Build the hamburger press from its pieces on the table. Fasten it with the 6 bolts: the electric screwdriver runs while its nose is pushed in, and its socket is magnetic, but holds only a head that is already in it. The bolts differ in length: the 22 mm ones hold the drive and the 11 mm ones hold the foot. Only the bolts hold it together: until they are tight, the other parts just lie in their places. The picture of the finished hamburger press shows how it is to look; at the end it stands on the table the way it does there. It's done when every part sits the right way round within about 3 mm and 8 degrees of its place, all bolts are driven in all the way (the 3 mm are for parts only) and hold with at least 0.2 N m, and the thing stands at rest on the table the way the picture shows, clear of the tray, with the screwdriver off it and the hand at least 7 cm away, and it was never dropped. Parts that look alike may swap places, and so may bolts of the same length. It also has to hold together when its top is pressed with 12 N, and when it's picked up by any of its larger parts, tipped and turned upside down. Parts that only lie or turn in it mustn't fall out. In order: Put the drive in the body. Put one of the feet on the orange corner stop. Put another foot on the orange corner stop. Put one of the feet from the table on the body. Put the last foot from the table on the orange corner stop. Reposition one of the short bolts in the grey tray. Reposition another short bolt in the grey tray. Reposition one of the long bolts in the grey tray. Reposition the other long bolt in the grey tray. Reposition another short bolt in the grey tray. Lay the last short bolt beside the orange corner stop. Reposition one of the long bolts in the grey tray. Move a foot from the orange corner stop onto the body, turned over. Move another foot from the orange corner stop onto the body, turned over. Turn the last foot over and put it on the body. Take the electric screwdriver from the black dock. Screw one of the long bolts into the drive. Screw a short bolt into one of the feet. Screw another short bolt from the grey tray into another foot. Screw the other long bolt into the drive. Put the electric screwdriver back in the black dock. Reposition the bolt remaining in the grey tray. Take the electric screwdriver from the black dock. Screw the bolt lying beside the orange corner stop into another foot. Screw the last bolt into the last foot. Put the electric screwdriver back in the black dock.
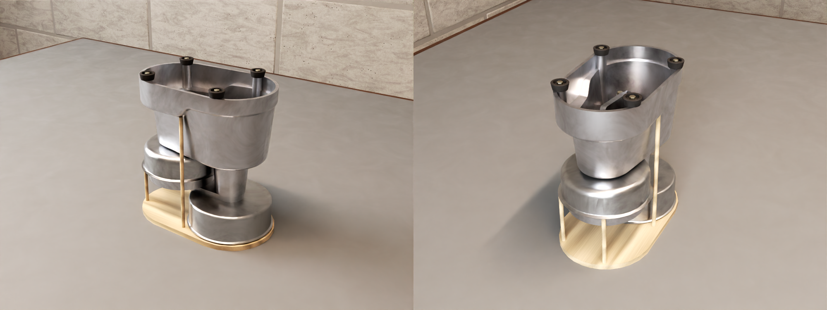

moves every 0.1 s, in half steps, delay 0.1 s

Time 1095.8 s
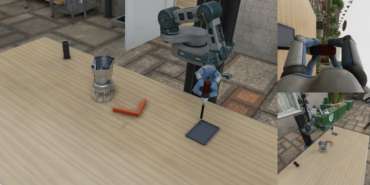C533 R578680533475506403431429513045t500469656i530500656m500533655r467500656e591623626

R498504500t499524489i475488488m488475489r539490477
Rt499524489i475488488m488475489r539490477
Rt499524489i475488488m488475489r539490477
Rt499524489i475488488m488475489r539490477
Rt499524489i475488488m488475489r539490477
Rt499524489i475488488m488475489r539490477
Rt499524489i475488488m488475489r539490477
Rt499524489i475488488m488475489r539490477
Rt499524489i475488488m488475489r539490477
Rt499524489i475488488m488475489r539490477
Rt499524489i475488488m488475489r539490477
Rt499524489i475488488m488475489r539490477
Rt499524489i475488488m488475489r539490477
Rt499524489i475488488m488475489r539490477
Rt499524489i475488488m488475489r539490477
Rt499524489i475488488m488475489r539490477
Rt499524489i475488488m488475489r539490477
Rt499524489i475488488m488475489r539490477
Rt499524489i475488488m488475489r539490477
Rt499524489i475488488m488475489r539490477
Rt499524489i475488488m488475489r539490477
Rt499524489i475488488m488475489r539490477
Rt499524489i475488488m488475489r539490477
Rt499524489i475488488m488475489r539490477
Rt499524489i475488488m488475489r539490477
Rt499524489i475488488m488475489r539490477
Rt499524489i475488488m488475489r539490477
Rt499524489i475488488m488475489r539490477
Rt499524489i475488488m488475489r539490477
Rt499524489i475488488m488475489r539490477
Rt499524489i475488488m488475489r539490477
Rt499524489i475488488m488475489r539490477
Rt499524489i475488488m488475489r539490477
Rt499524489i475488488m488475489r539490477
Rt499524489i475488488m488475489r539490477
Rt499524489i475488488m488475489r539490477
Rt499524489i475488488m488475489r539490477
Rt499524489i475488488m488475489r539490477
Rt499524489i475488488m488475489r539490477
Rt499524489i475488488m488475489r539490477
Rt499524489i475488488m488475489r539490477
Rt499524489i475488488m488475489r539490477
Rt499524489i475488488m488475489r539490477
R498502500t499524489i475488488m488475489r539490477
R496504501t499524489i475488488m488475489r539490477
R495506503t499524489i475488488m488475489r539490477
